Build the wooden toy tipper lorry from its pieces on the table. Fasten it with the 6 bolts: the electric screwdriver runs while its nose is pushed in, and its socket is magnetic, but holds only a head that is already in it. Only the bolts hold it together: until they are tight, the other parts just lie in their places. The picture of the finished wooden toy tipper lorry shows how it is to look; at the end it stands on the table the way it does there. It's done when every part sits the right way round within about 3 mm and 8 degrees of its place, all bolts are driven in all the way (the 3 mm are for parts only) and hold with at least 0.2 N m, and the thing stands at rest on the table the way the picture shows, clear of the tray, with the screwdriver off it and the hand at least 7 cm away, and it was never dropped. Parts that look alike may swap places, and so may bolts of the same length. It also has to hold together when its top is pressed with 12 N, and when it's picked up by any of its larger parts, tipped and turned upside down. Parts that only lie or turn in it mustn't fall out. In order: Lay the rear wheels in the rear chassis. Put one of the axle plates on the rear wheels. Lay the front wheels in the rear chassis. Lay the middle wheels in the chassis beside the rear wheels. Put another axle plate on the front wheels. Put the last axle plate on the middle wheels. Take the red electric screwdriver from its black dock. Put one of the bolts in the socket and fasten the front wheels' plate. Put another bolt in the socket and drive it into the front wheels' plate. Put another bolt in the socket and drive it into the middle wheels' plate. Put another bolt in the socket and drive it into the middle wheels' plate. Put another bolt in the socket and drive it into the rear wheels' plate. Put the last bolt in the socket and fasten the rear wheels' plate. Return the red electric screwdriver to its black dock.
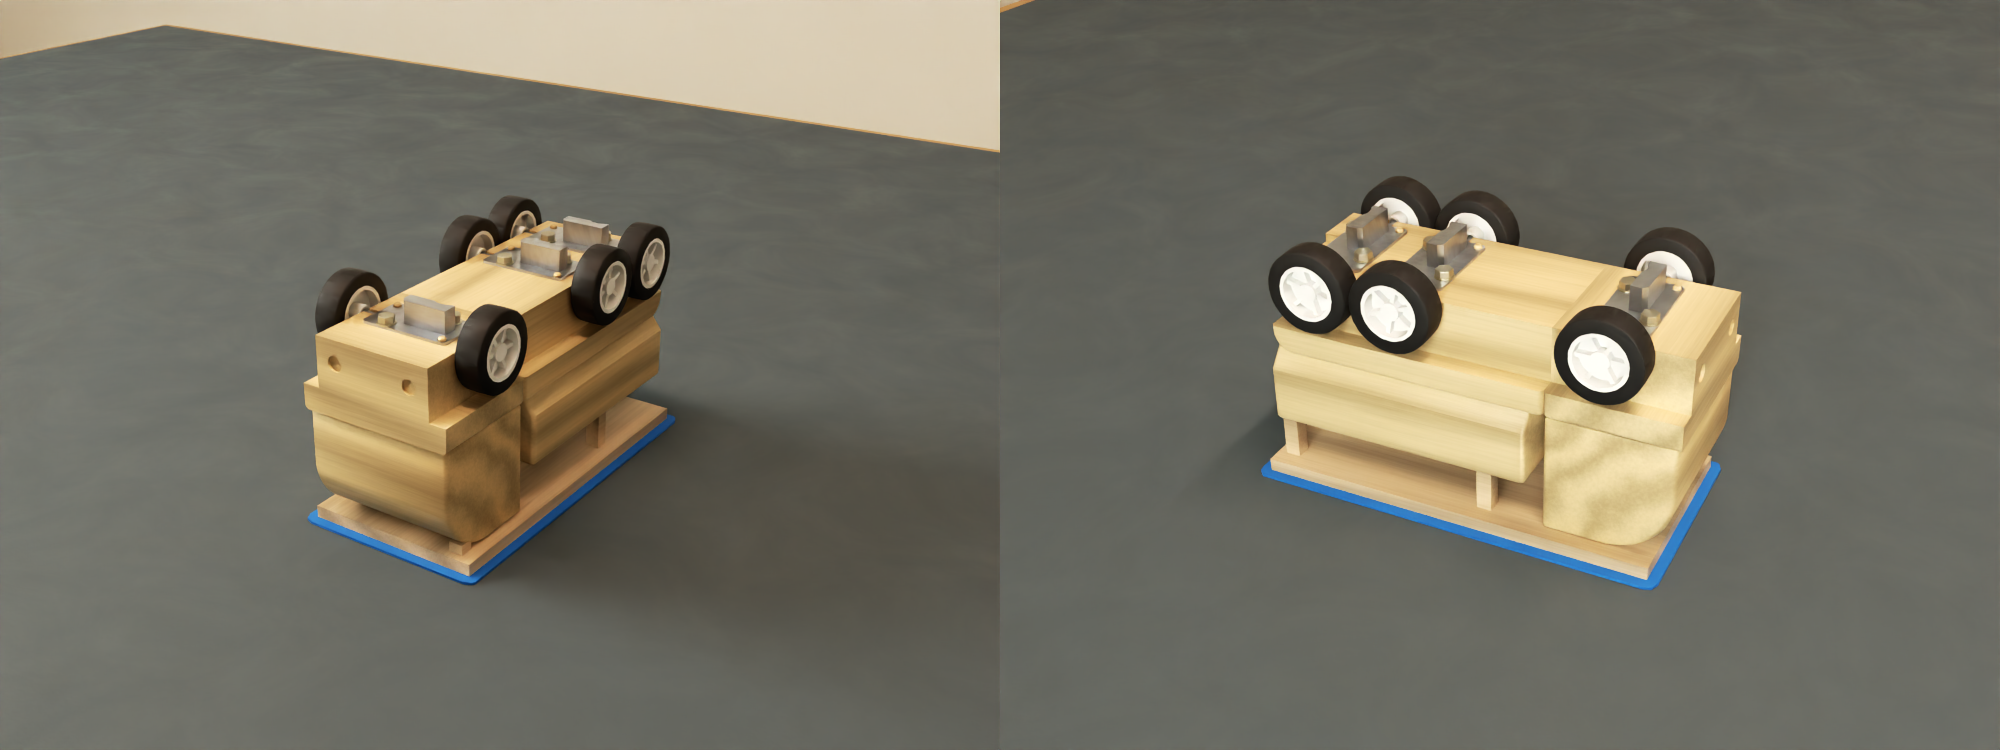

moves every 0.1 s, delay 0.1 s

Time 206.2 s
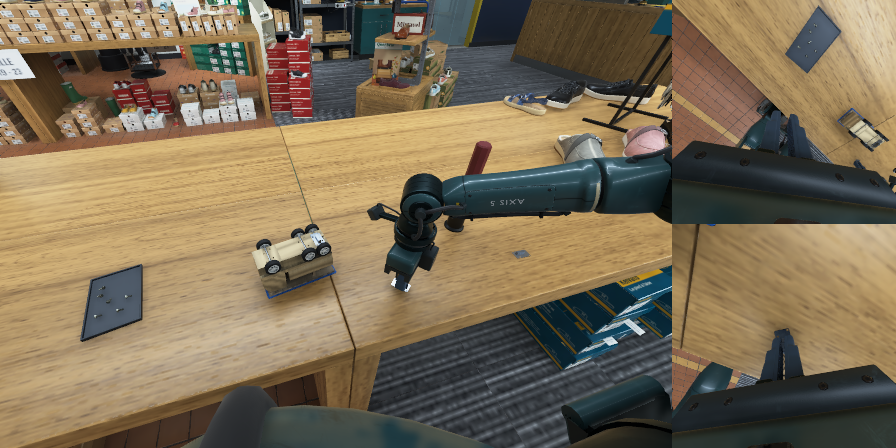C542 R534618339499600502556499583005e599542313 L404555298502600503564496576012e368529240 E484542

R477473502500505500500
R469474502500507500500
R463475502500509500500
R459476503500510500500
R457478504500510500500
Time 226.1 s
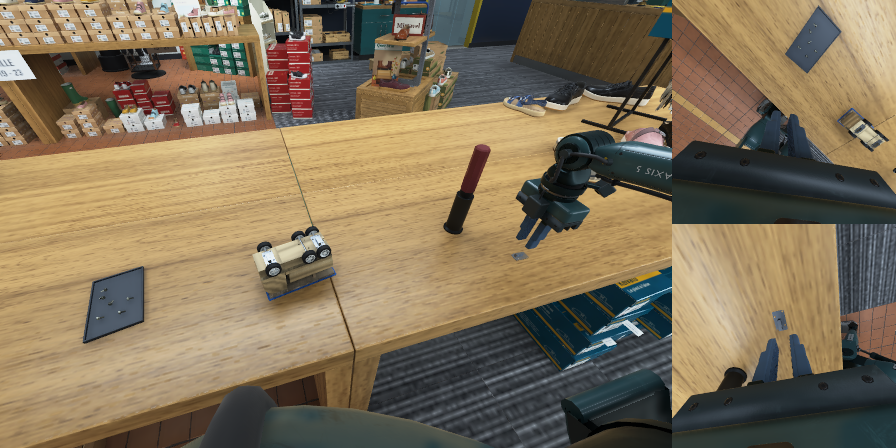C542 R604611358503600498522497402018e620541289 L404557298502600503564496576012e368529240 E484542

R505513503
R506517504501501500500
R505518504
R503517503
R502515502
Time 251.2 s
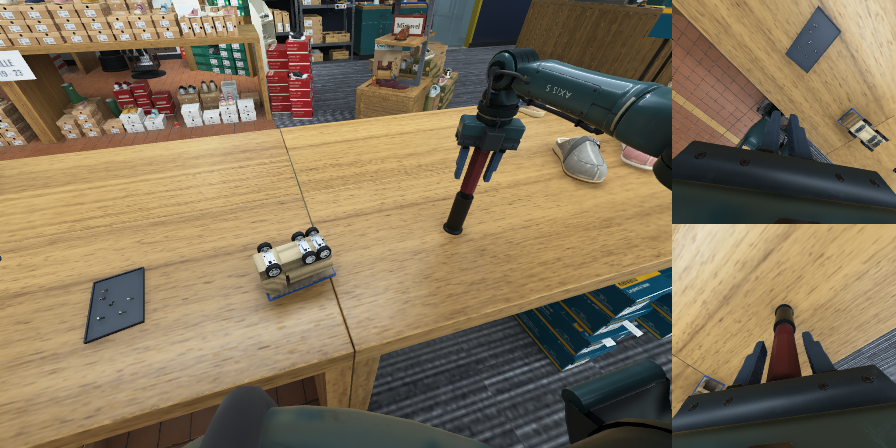C542 R576586385502600502597498478050e597534314 L404557298502600503564496576012e368530240 E484542

R500500500500500500460
R500500500500500500464
hold
hold
hold
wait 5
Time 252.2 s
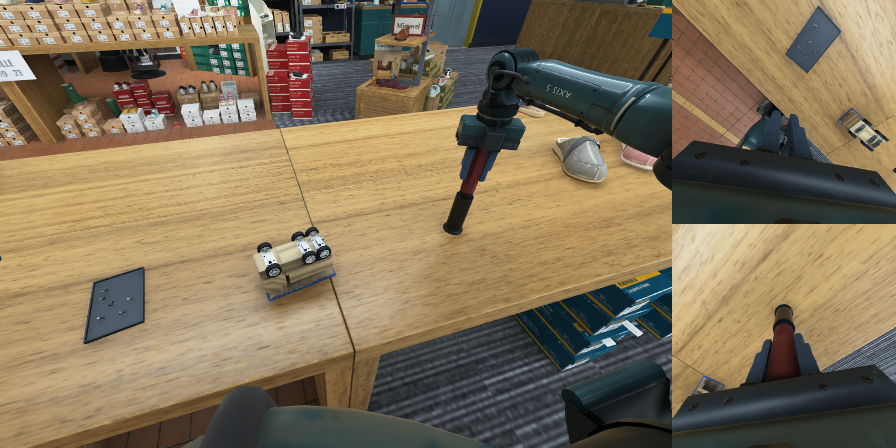C542 R577586385503600502597498478029e597534314 L404557298502600503564496576012e368530240 E484542

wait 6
E502500
E519500
E548500
E578500
E594500
E589500
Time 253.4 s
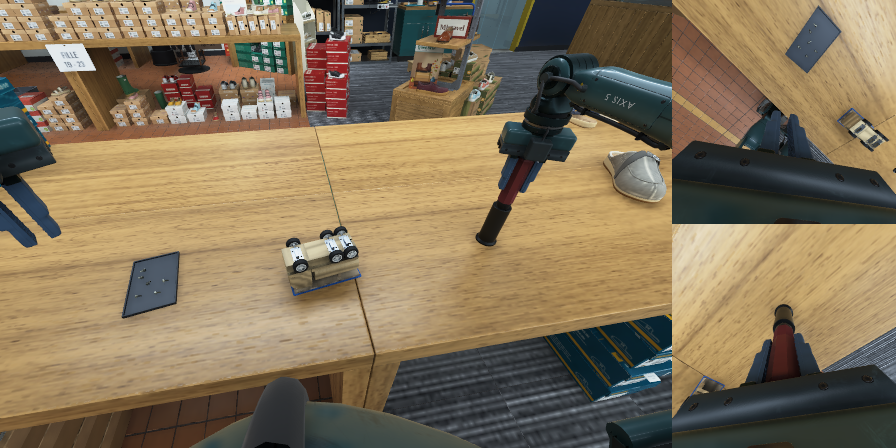C542 R601586370503600501592498462029e609534297 L417557313502600503576496565012e371530261 E494542

E563500
hold
hold
hold
hold
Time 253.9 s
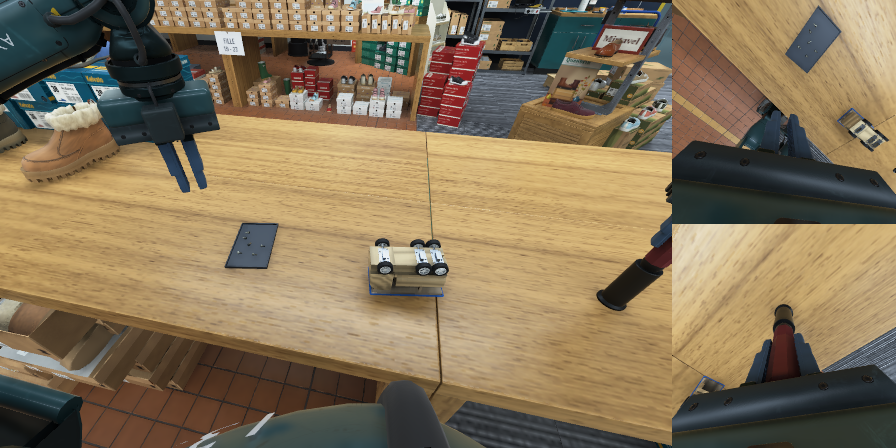C542 R640586330503600500575498434029e625534258 L448557335503600502593496537012e388530300 E512542

hold
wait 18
L500500500500500500497
R499496500 L500503503500498500506
R499490500 L501506507500495500500
R499479500 L502513515500490500500
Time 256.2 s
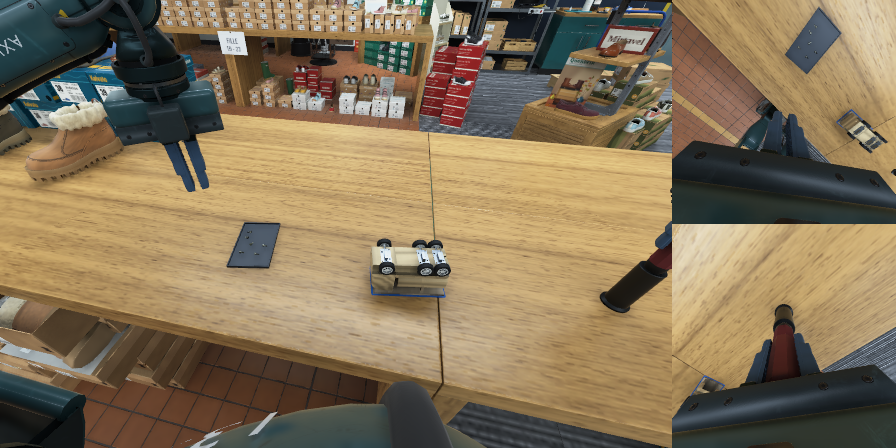C542 R641585329503600500575498434029e625534257 L448558336503600502592496539008e388530301 E513542

R500468500 L503520522500486500500
R500460500 L505525527500483500500
R500457499 L506527529500480500500
R500456499 L506529530501479500500
R499455501500499500500 L506531530501479500500
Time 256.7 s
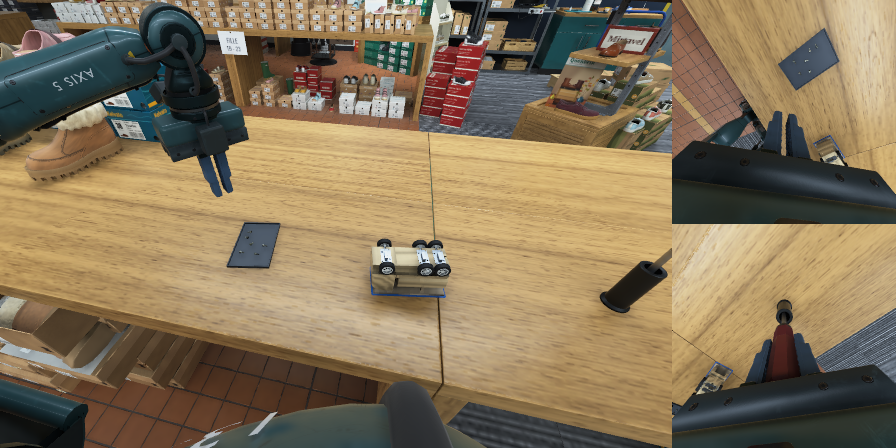C542 R641566329503600500575498434029e624528258 L451570349502600502576497565008e393533306 E513542

R493461500500496500500 L506532529501480500500
R485469498500493500500 L505533529501481500500
R473479497500488500500 L504531525500483500500
R461488497500482500500 L503528521500485500500
R455495497500479500500e502497493 L502521515501489500500
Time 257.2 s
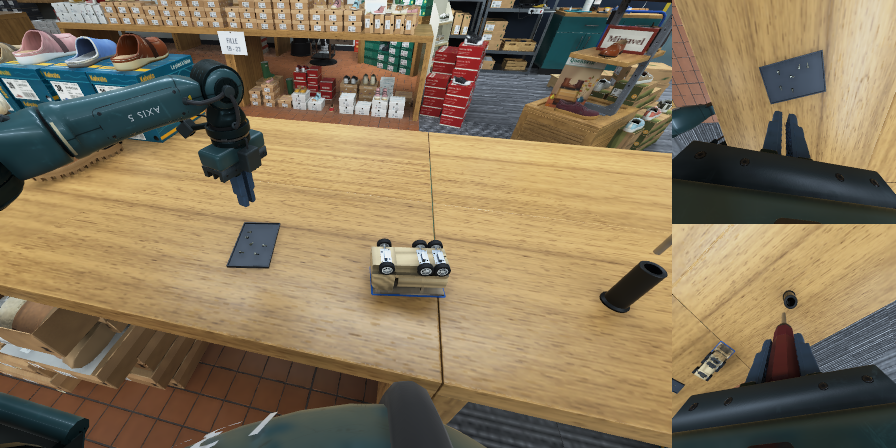C542 R632549329503600501584498446029e621521260 L455588364501600502548497588008e401539313 E513542

R453499496500477500500 L501513509501494500500
R452501496500477500500 L501506504501497500500
R451501497500477501500
R448501496500475501500 L500500500
R446502495500474501500
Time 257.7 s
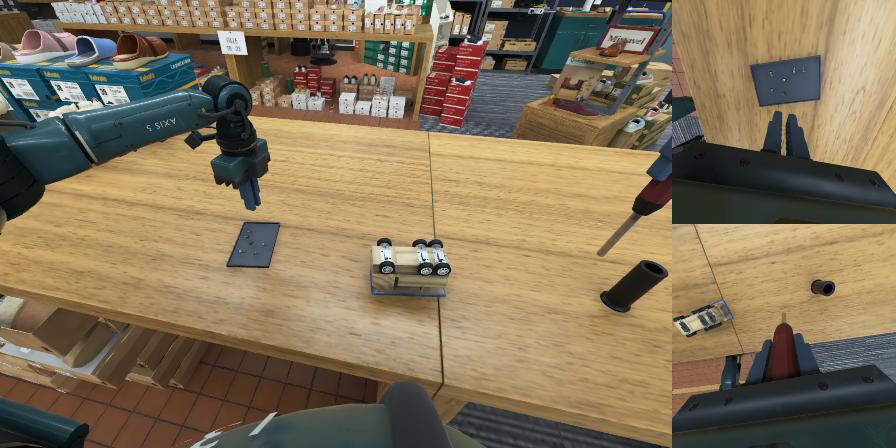C542 R606549327502600502599498487029e622520258 L455593368501600503540497592008e404541314 E513542

R447503495500475500500
R449504495499476500500
R449504495499476501500e489495514
R448504495500476501500
R449505495500477500500
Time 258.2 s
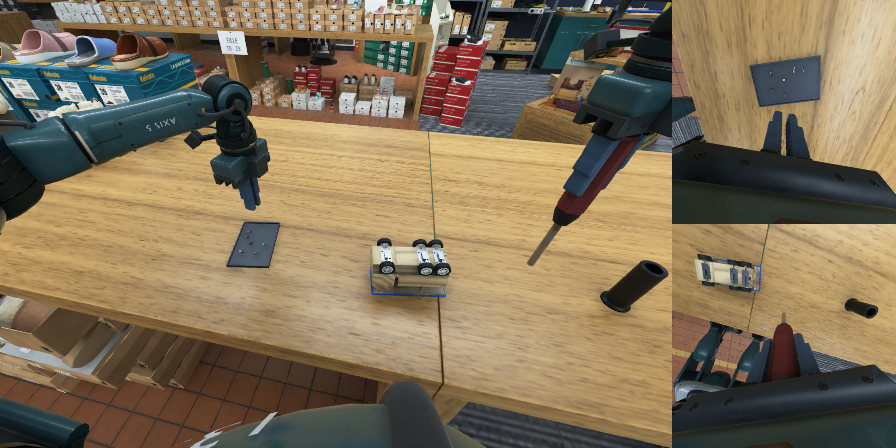C542 R577551325501600502594499535029e617519265 L455593368501600504540496592008e404541314 E513542

R449507495500477500500
R449506495500476501500
R450505495500476501500
R450505496500477500500
R450505496500477500500
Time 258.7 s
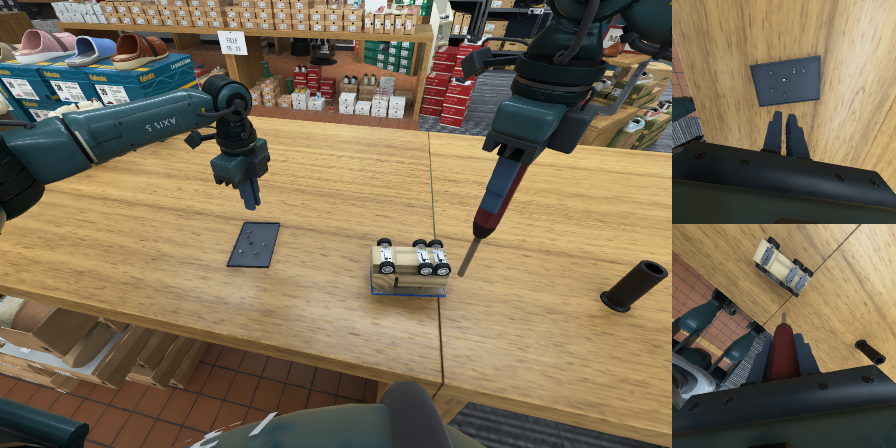C542 R549555323499600502569499573029e607518277 L455593368501600504540496592008e404541314 E513542

R454506497500478500500
R460506497500481500500e474498516
R470504497500486501500
R481501498500491501500
R491500499500496500500
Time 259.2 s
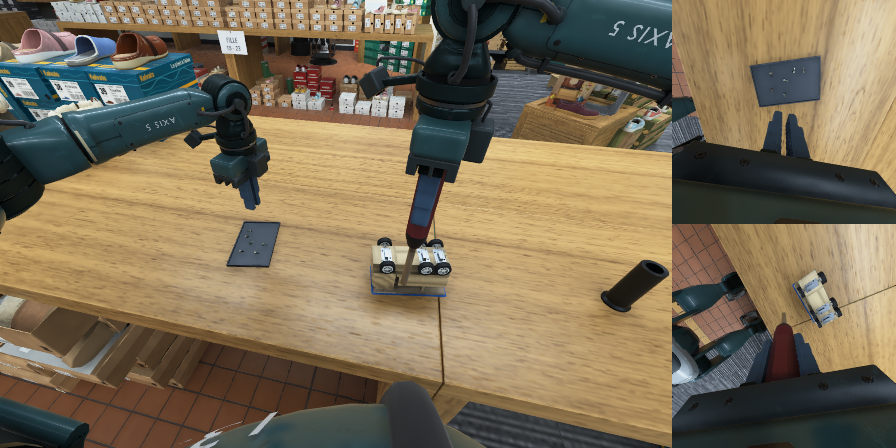C542 R527558322498600502540499592029e592517287 L455592368501600504540496592008e404541314 E513542

R497500500500499500500
hold
hold
hold
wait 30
L499500499500499500500
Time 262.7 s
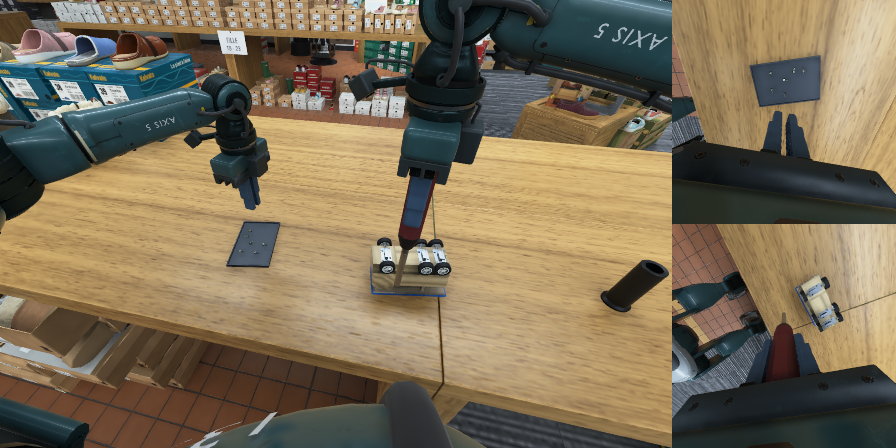C542 R525558322498600502538499593029e591517288 L455592368501600504540496592008e404541314 E513542

L497501498500496500500
L494503496500492500500e494498496
L490509494500487500500
L488515493500484500500
L486521493500483500500
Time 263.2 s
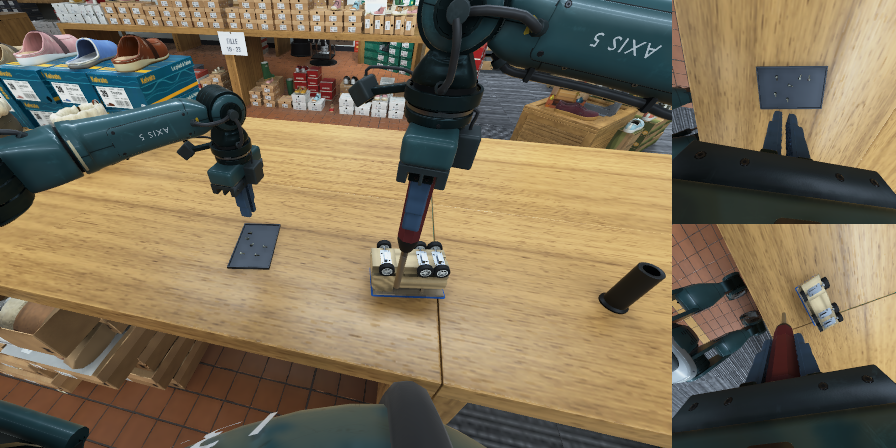C542 R525560322498600502538499593029e591518288 L452597366500600504525496597008e401542313 E513542

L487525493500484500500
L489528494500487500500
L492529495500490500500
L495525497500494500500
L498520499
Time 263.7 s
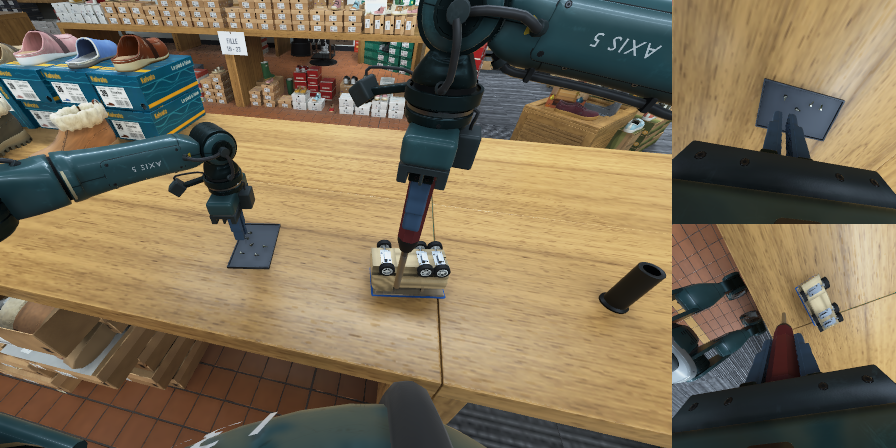C542 R525559322498600502538499593029e591518288 L447611362499600503500497600008e397548309 E513542

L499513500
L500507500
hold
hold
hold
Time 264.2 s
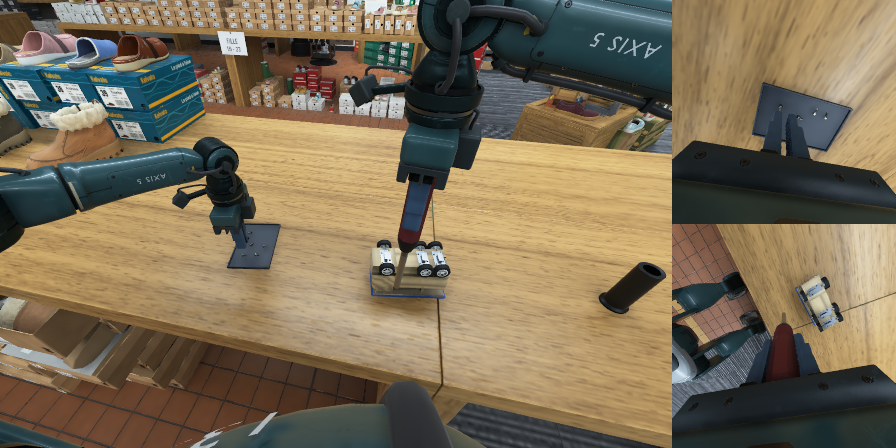C542 R525559322498600502538499593029e591518288 L446616362499600504500496600008e397550309 E513542

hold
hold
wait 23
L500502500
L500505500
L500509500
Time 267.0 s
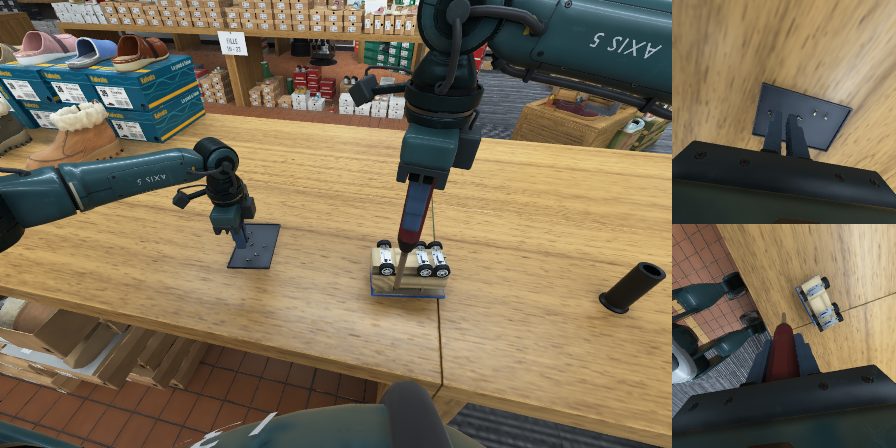C542 R525559322498600502538499593029e591518288 L446617362499600504500496600008e397550309 E513542

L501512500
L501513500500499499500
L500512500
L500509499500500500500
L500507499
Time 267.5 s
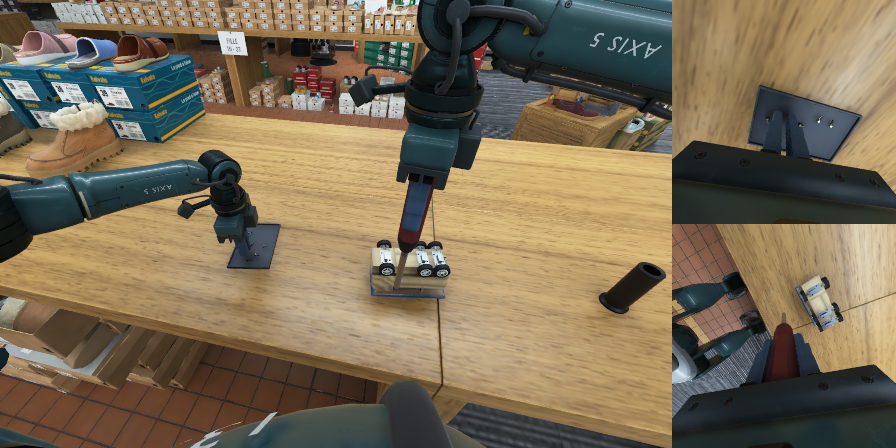C542 R525559322498600502538499593029e591518288 L447623362500600503499497600008e398553309 E513542

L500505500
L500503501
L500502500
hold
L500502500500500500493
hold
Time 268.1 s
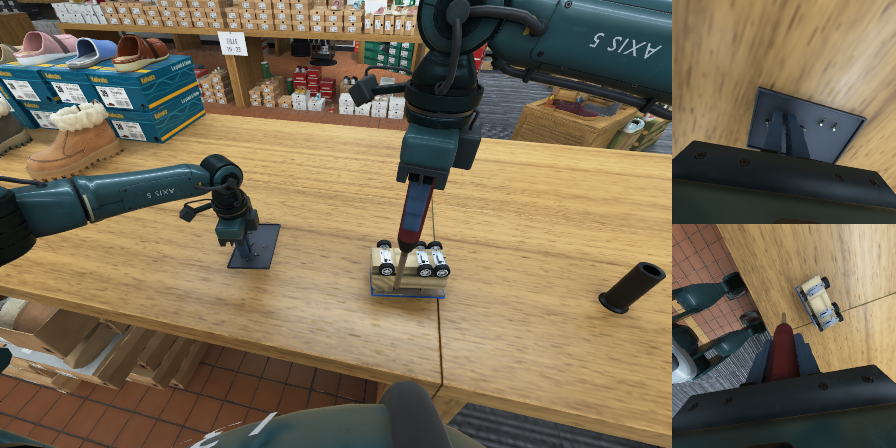C542 R525559322498600502538499593029e591518288 L447625362500600503499497600007e398553309 E513542

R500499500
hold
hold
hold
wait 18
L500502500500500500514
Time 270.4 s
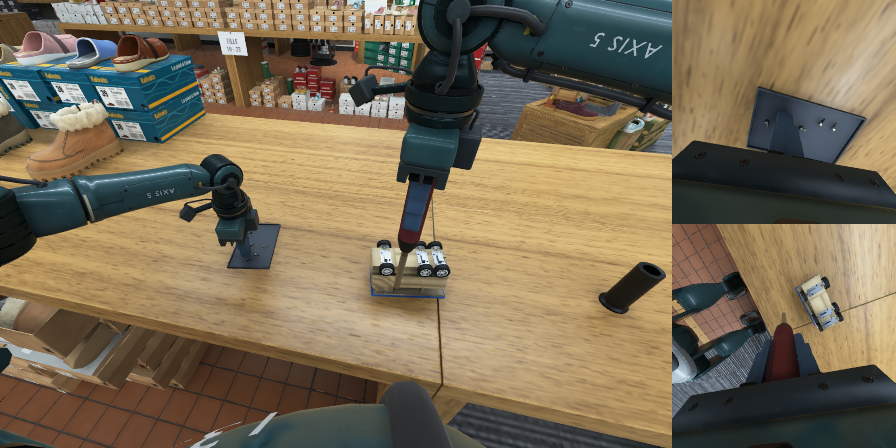C542 R525559322498600502538499593029e591518288 L447625362499600504499496600000e398553309 E513542

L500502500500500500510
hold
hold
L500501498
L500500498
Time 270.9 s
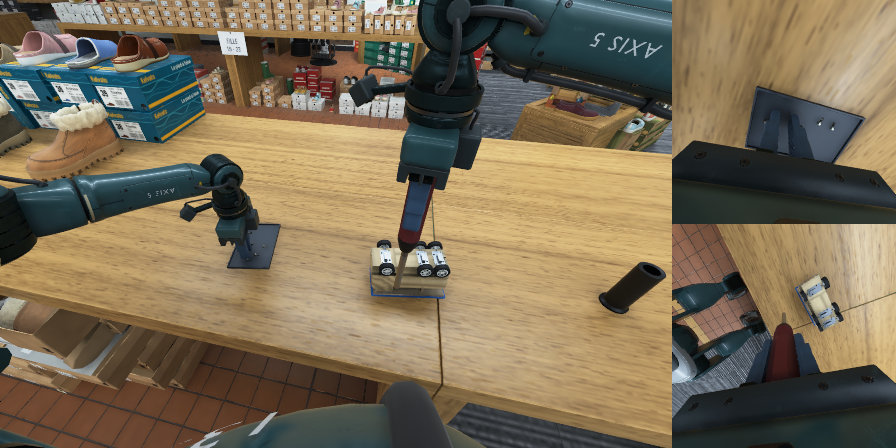C542 R525559322498600502538499593029e591518288 L447625363499600504499496600013e398553309 E513542

L500495498
L500489500
L500485501
L500484500
L500486500
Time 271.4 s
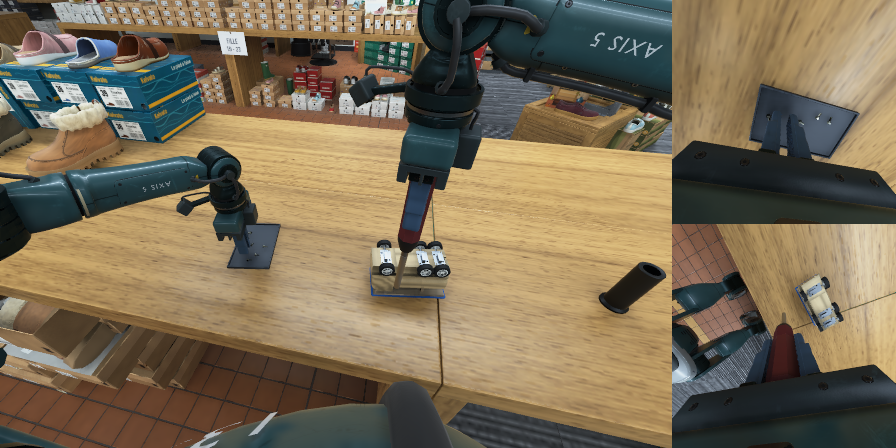C542 R525559322498600502538499593029e591518288 L447620362499600504499496600010e397552309 E513542

L500489500
L500494500
hold
hold
hold
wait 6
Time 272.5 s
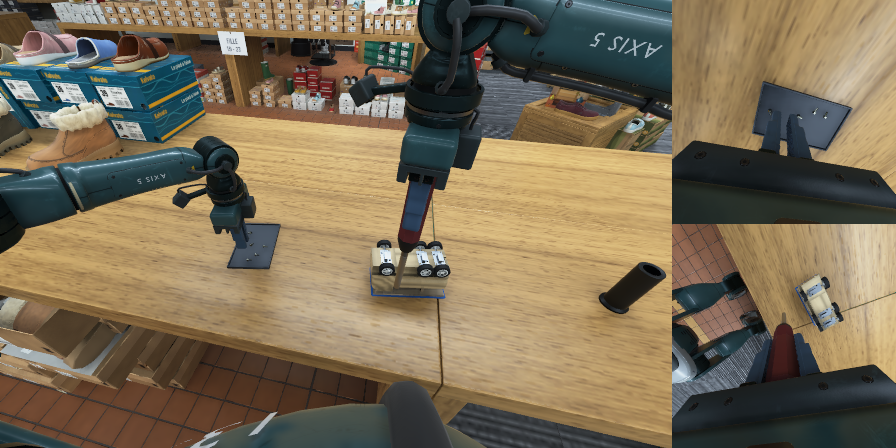C542 R525559322498600502538499593029e591518288 L447616362499600504499496600010e397550309 E513542

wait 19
L501498500
L501494500
L503488500500500500503
L508482499
L514481498500500500496
L517491498
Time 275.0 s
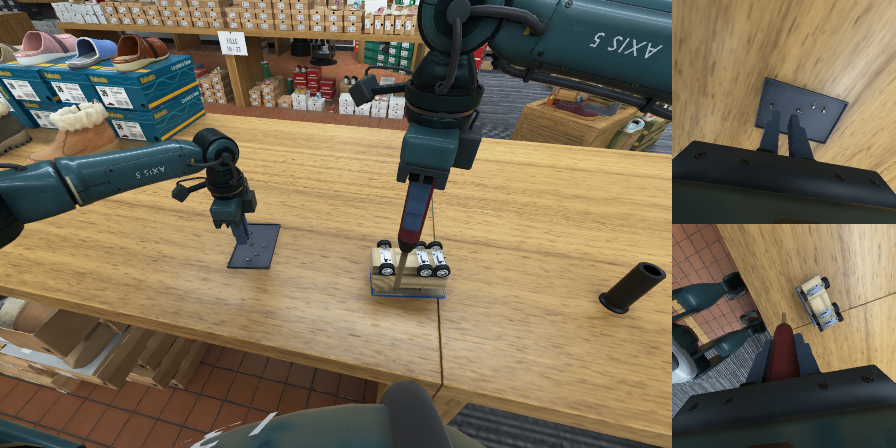C542 R525559322498600502538499593029e591518288 L449611362499600504499496600013e397549309 E513542

L517503498
L513515498500499500504
L507520499
L503516499
L501509500
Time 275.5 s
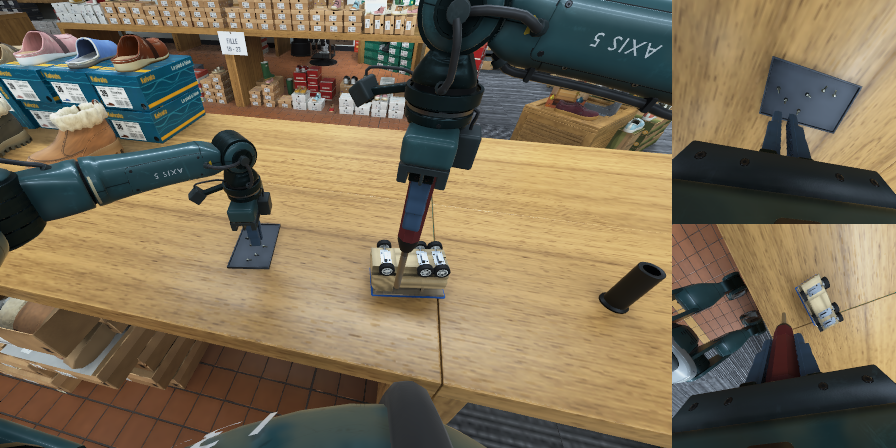C542 R525559322498600502538499593029e591518288 L456614361499600503498497600007e401551312 E513542

L500504500
hold
hold
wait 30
L500501500
L500504500
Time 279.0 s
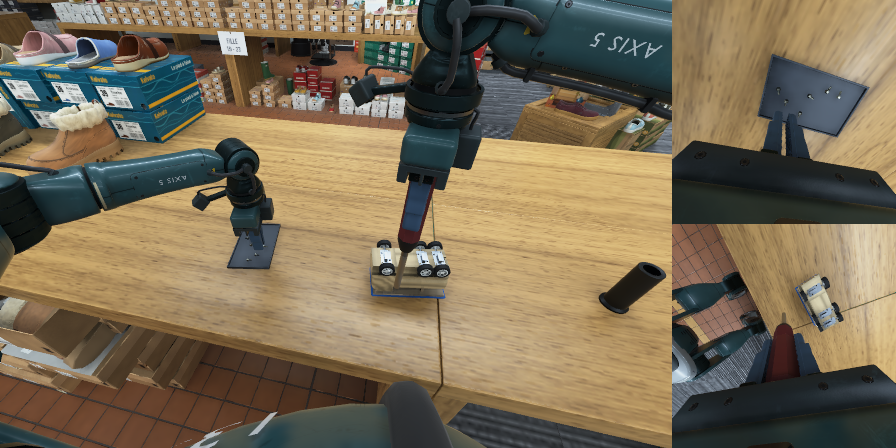C542 R525559322498600502538499593029e591518288 L456616361499600504498496600007e402552312 E513542

L499507499500501500500
L499511499
L499513499
L500513500
L500511501
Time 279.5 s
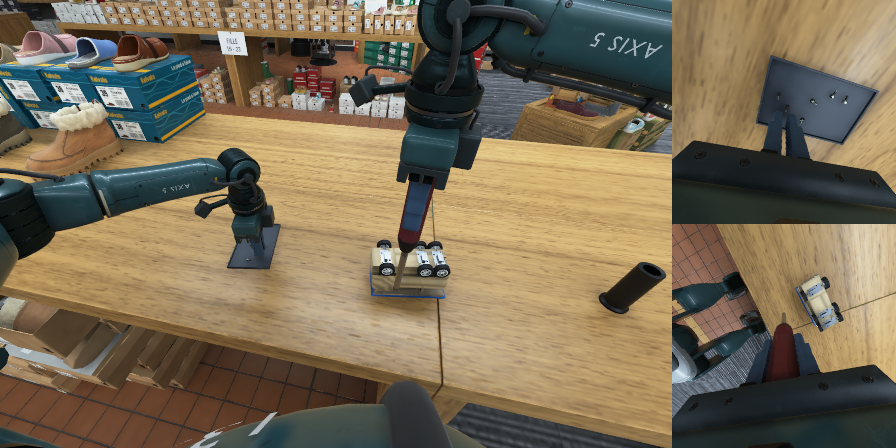C542 R525559322498600502538499593029e591518288 L456622361499600504499496600007e402553312 E513542

L500508500
L500505500
L500503500
L500502500
L500502500500501500493
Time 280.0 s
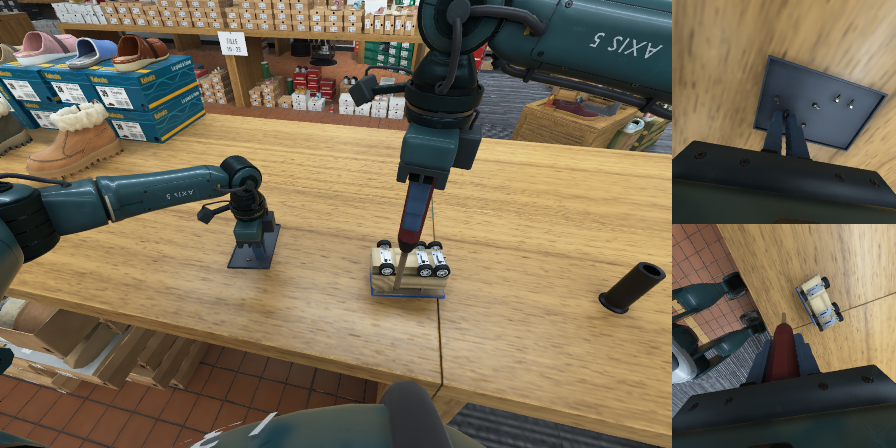C542 R525559322498600502538499593029e591518288 L456625361499600504499496600007e402555312 E513542

hold
hold
hold
hold
hold
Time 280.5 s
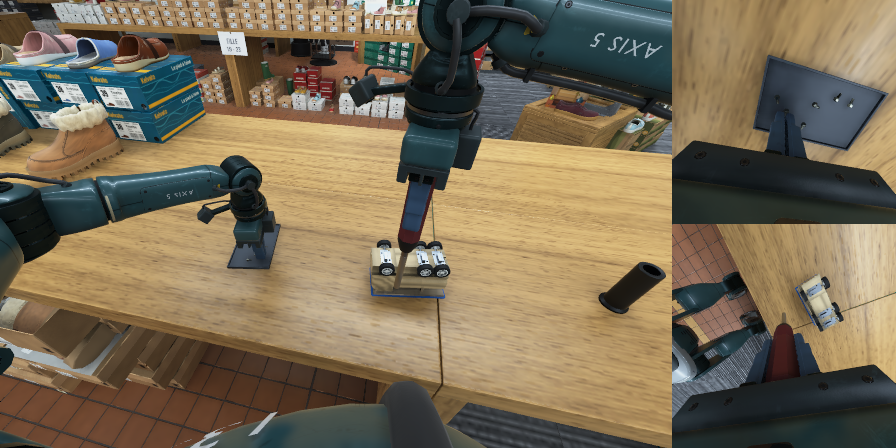C542 R525559322498600502538499593029e591518288 L456625361499600504500496600002e402555312 E513542

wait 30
L500499500
L500494500
L501486499500502500500e498490501
L502480498500505502500
L505480496501511505500
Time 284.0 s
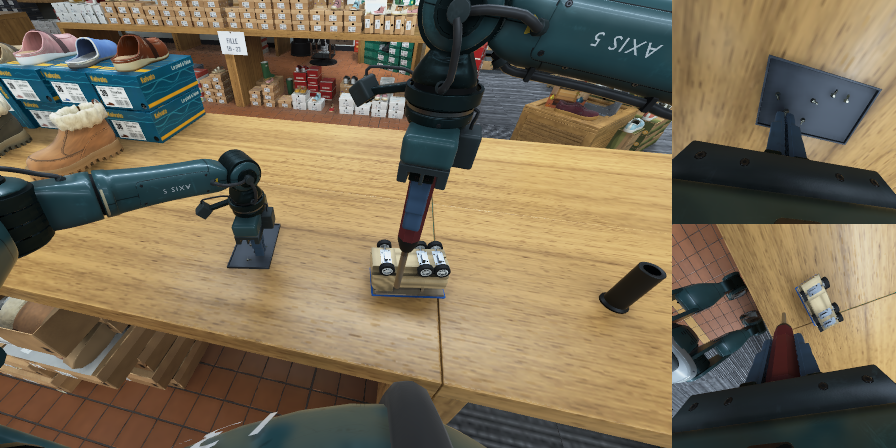C542 R525559322498600502538499593029e591518288 L456620361499600504502496600002e402553312 E513542

L509482493501519507500
L512487491502526510500
L514492490504531512500
L516495489506534512500
L516495489507534511500
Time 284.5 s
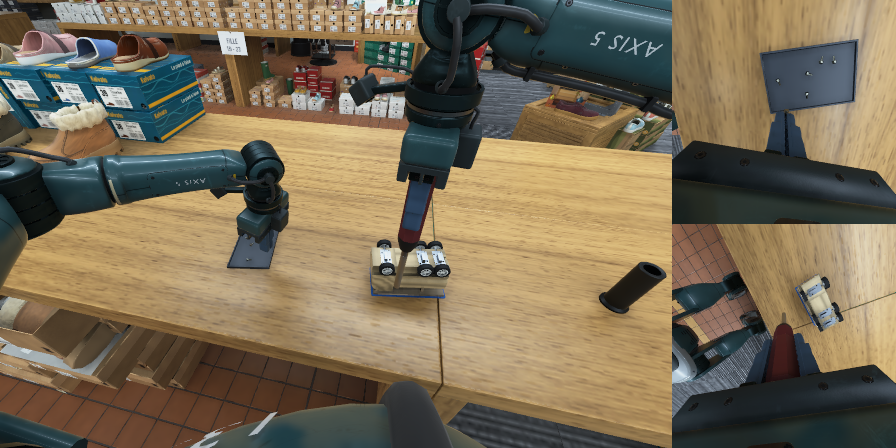C542 R525559322498600502538499593029e591518288 L462613356485598513547495588002e406548315 E513542

L516495490507532510500
L516496491508531509500
L518495493510532507500e503493502
L520494492511533506500
L521494491512533505500
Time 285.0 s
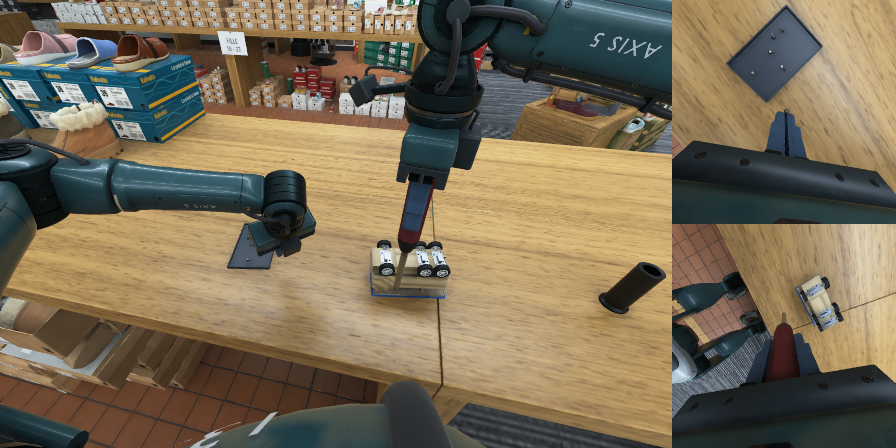C542 R525560322498600502538499593029e591518288 L470611351485591540591496542002e409546317 E513542

L522495490513534503500
L522495490513534501500
L522496489513534500500e487498493
L522496489512532498500
L522496489511531496500
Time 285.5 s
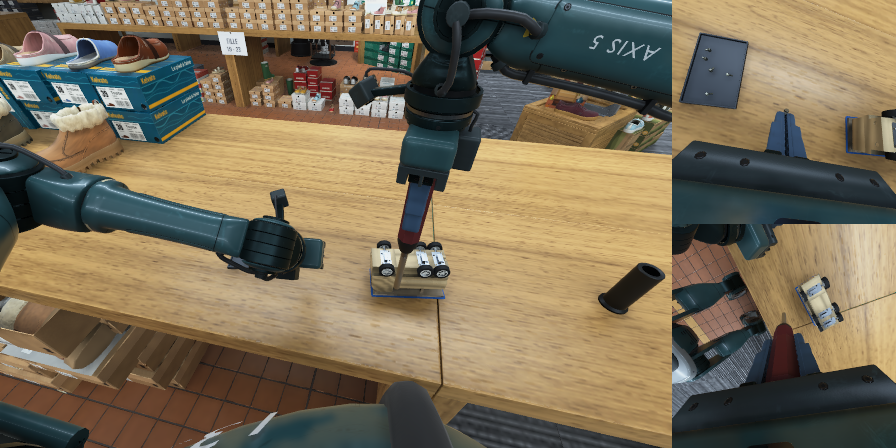C542 R525560322498600502538499593029e591519288 L482609346516577562597498478002e406545315 E513542

L523497488511532495500
L524497487511533494500
L520498487508527494500e478524479
L515497490506520494500e479532477
L511497492505517494500e484521481
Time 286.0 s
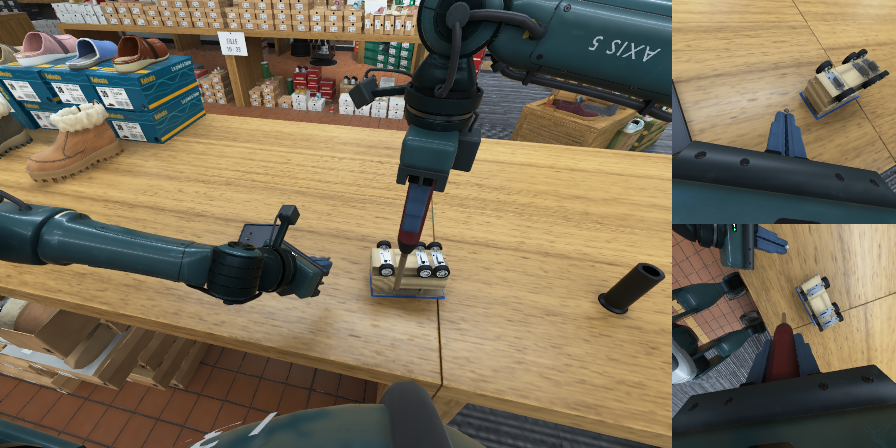C542 R525560322498600502538499593029e591518288 L493607340556562554571498429002e395551307 E513542

L511497492505518494500
L515498488505523493500e491506490
L519499485505528491500e495505494
L519498484504528490500
L517497484503526490500
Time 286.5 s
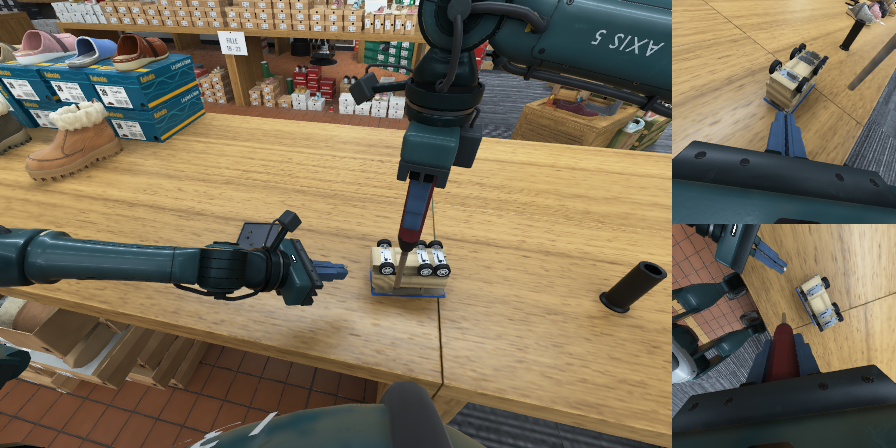C542 R525559322498600502538499593029e591518288 L502605335583548529534499406002e389556300 E513542

L518497484502525490500e522468526
L519497484501527489500
L520496484501527489500
L522497483500523492500
L523498484500516495500
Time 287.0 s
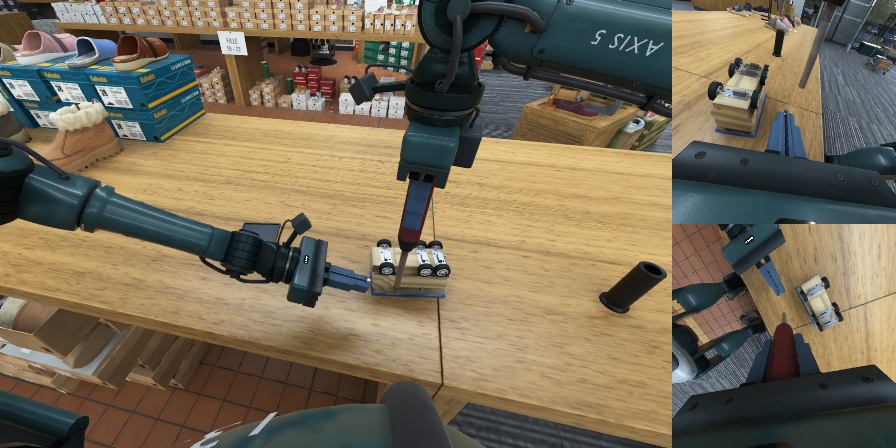C542 R525559322498600502538499593029e591518288 L513604327594530485485500401002e403541314 E513542

L521498489500508497500
L518498494
L511499496
L505500498
L502500499
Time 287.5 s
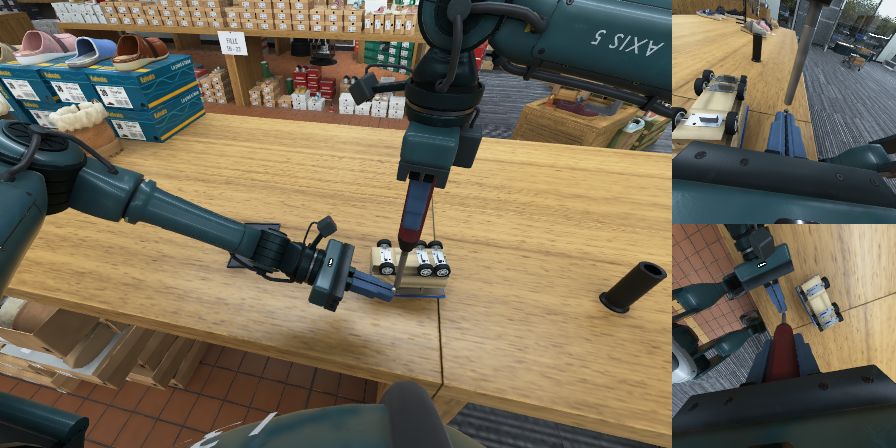C542 R525559322498600502538499593029e591518288 L522603322593526475474501403002e414541320 E513542

hold
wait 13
R499500500
R499502499
R499503499
R499503499
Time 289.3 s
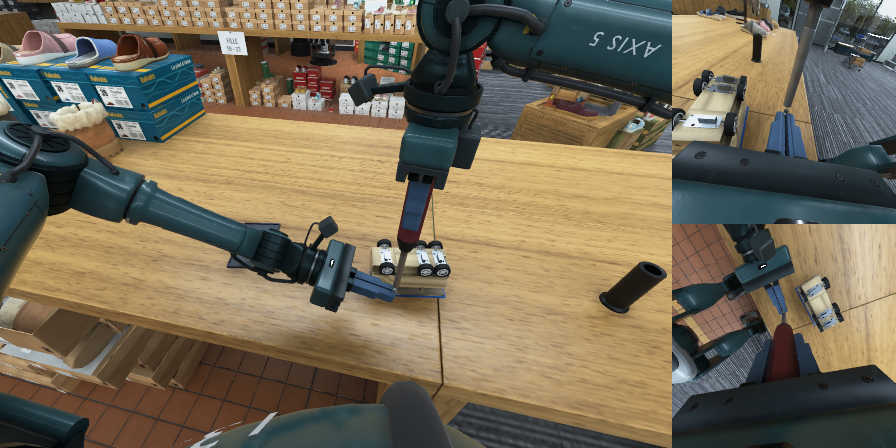C542 R525560322498600502538499593029e591518288 L523603322593526475474501403002e414542320 E513542

R499503500
hold
R500500500
R500500500
hold
